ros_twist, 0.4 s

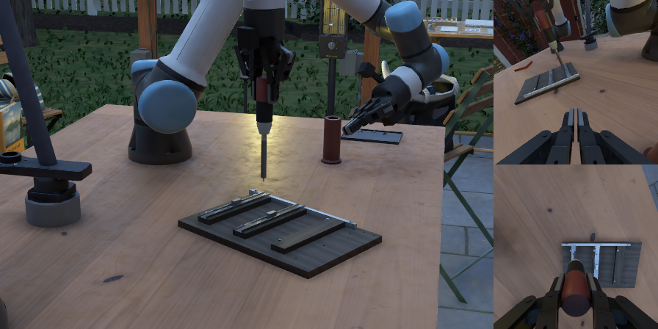R 372 144 1000, 1 2 -100, 87 -50 0, 31. L 514 387 875, -55 -73 -40, -68 67 -29, 4. Camera 687 -1263 1324, -23 92 -31, 97 24 0

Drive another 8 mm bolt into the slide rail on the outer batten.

right_twist: {linear: {x: -0.022, y: -0.012, z: -0.056}, angular: {x: 0.00, y: 0.00, z: 0.00}}
right_gripper: {position: 0.010}
left_twist: {linear: {x: -0.003, y: 0.213, z: 0.032}, angular: {x: 0.26, y: -0.80, z: -0.19}}
left_gripper: {position: 0.007}
